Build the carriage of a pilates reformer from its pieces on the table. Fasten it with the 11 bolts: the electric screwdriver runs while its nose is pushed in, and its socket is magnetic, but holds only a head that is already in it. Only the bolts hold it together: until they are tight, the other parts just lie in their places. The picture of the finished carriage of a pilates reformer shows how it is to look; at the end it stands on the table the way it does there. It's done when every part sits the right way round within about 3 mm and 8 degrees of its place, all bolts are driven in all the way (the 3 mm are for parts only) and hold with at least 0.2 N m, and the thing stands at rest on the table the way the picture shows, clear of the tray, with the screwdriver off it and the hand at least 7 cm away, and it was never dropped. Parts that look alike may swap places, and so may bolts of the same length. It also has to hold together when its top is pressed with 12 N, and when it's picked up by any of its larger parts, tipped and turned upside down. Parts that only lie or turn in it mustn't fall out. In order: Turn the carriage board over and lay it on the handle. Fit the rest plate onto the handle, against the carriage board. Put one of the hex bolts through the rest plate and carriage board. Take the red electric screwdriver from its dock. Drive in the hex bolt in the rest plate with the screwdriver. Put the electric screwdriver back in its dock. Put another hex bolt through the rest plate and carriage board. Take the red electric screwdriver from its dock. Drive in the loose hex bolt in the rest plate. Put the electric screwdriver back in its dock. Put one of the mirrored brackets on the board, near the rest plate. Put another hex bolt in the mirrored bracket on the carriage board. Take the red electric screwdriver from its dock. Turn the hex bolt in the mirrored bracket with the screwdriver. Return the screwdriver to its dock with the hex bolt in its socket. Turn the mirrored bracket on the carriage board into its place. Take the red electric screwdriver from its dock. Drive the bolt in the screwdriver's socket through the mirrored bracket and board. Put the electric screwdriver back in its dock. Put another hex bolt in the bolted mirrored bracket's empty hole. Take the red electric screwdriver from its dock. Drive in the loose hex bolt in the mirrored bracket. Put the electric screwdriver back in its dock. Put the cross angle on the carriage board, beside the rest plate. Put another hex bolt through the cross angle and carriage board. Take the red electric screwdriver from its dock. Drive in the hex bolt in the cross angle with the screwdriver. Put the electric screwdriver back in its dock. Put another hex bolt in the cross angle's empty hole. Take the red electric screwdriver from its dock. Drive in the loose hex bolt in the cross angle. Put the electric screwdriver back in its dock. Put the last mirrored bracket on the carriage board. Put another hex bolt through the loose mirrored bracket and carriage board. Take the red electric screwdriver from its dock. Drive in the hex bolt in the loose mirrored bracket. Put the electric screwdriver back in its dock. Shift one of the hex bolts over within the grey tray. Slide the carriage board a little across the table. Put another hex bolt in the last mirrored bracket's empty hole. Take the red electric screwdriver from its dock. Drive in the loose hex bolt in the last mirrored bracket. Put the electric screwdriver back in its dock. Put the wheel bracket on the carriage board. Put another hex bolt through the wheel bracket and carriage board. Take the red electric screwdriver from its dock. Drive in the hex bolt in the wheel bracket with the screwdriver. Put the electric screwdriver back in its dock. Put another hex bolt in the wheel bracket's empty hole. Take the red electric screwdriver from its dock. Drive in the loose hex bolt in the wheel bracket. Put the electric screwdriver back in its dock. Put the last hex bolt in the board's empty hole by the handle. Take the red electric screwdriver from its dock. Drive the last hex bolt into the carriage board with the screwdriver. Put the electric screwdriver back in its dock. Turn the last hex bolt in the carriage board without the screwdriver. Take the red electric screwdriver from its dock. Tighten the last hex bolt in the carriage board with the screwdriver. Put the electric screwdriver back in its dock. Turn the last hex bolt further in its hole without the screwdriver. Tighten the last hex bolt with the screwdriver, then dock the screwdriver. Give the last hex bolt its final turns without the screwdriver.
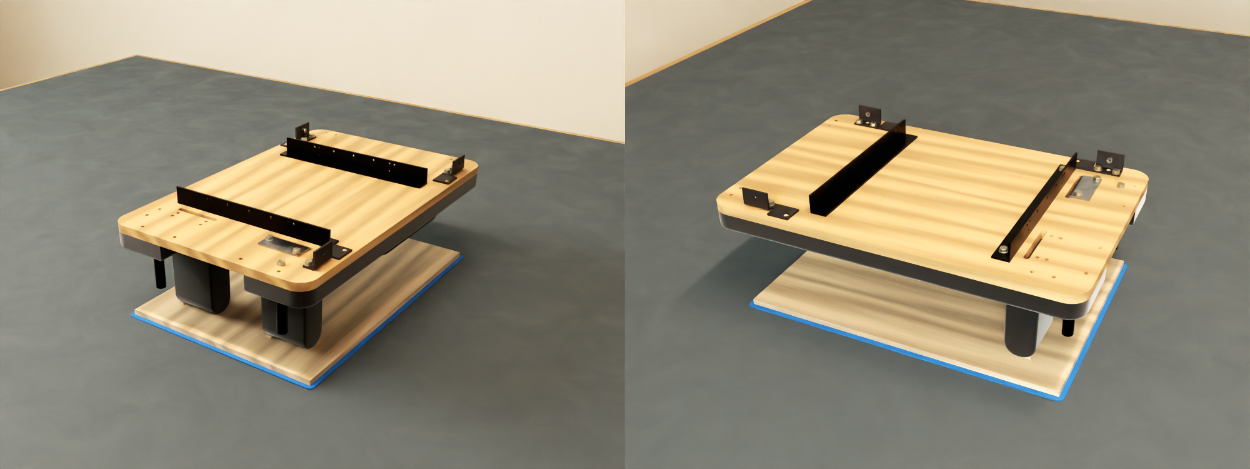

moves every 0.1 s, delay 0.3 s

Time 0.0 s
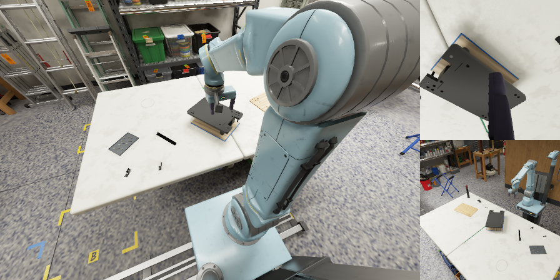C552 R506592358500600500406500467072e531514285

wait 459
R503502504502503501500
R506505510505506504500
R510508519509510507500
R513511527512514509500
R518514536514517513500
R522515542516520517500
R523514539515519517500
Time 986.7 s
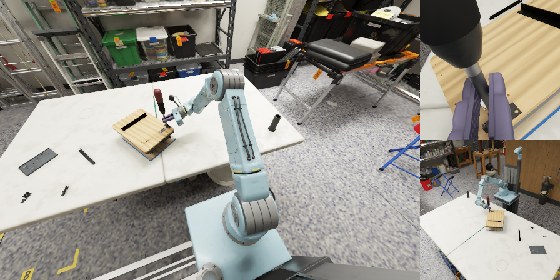C552 R439629388410517459459504591009e516563359

hold
hold
hold
hold
hold
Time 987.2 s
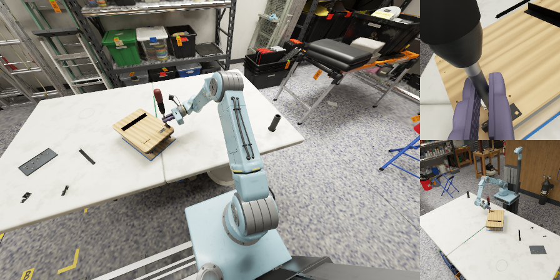C552 R439629388412518456456504590009e516565360

hold
R500500499500496500500
R500500499500492500500
R500500499500491500500
R500500499500491500500
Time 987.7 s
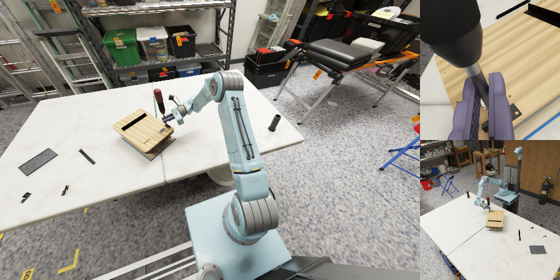C552 R439629388412517455455504589009e516565360

R500500499500490500500
R500500500500491500500
hold
R500501500500499500500
hold
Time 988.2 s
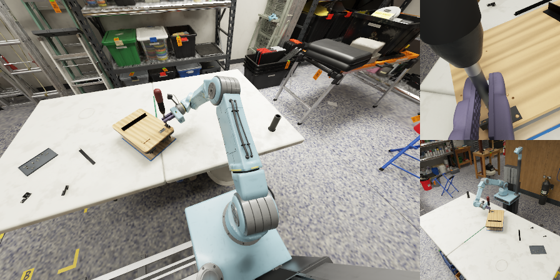C552 R439629387422517440440503580009e515571363

R500500501
hold
hold
hold
hold
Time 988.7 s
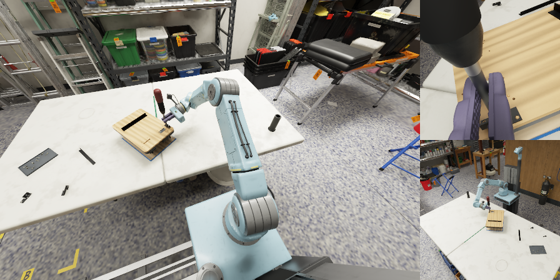C552 R439629387423516438438503578009e514573364

R500500500500497500500
R501501500500494500500
R501501500500492500500
R500501500500491500500
R500501499501491500500
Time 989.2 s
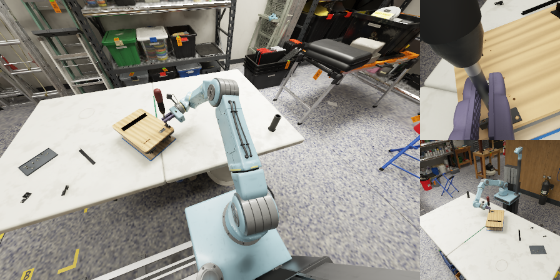C552 R439629387425516436435503576009e514573364

R500501499501491500500
R500501500500493500500
hold
hold
hold
